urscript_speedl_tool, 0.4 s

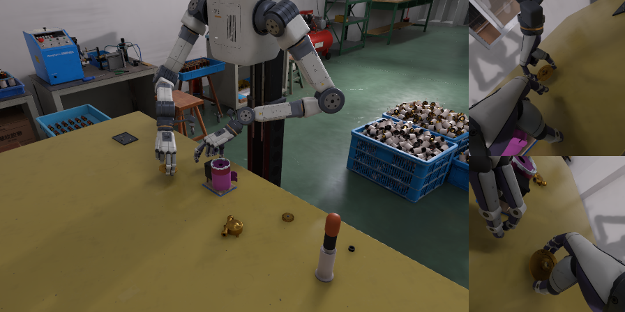R -267 662 1060, -17 98 -9, 27 -4 -96, 66, tips 15 7 125, 24 87 125, 6 88 125, -10 43 56, -21 42 51. L -115 660 1116, -25 96 -9, 88 27 38, 89, tips 15 5 124, 23 -98 127, 6 -100 125, -10 -41 66, -21 -39 60. Base. Camera 712, -1 50 86, 100 2 0

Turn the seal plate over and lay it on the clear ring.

speedl(in_tool([0.000, -0.023, -0.075, -0.04, 0.47, 0.37]), a=5) # right
rq_move(119) # right
set_thumb([0.000, 0.000, 0.000]) # right
set_index([0.000, 0.000, 0.000]) # right
set_middle([0.000, 0.000, 0.000]) # right
set_ring([0.000, 0.000, 0.000]) # right
set_little([0.000, 0.000, 0.000]) # right
speedl(in_tool([0.004, -0.033, -0.055, 0.14, 0.30, 0.05]), a=5) # left
rq_move(36) # left
set_thumb([0.001, -0.003, 0.001]) # left
set_index([0.000, 0.000, 0.000]) # left
set_middle([0.000, 0.001, 0.000]) # left
set_ring([0.000, 0.000, 0.000]) # left
set_little([0.000, 0.000, 0.000]) # left
set_base([0.000, 0.000, 0.000])
